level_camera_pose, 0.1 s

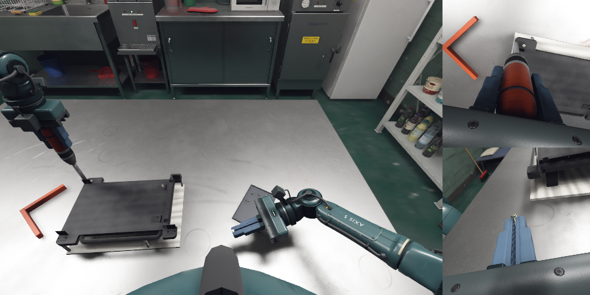R 41 551 251, -93 26 -25, -26 0 97, 2. L -436 386 418, -1 100 1, 100 1 3, 34. Base. Head 0 44. Camera 1386, 0 69 72, 100 0 0
R510638313407526475474500597002 L391597354499600501600501503034 B500500500 E500500

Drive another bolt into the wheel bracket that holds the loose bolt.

R510638313407526475474500597004 L391597354500600500600500503024
